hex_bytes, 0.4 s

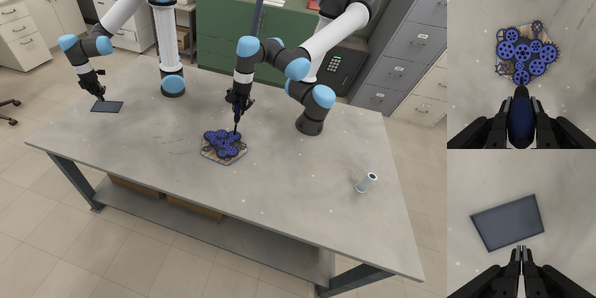R -587 708 940, 14 99 -2, 94 -14 -30, 2. L 111 595 767, 0 100 0, -78 0 62, 30. Camera 796, 6 75 66, 100 -7 0

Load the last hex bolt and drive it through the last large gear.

76EC388284D385F1B8FFF7FF7FE805800800800C42
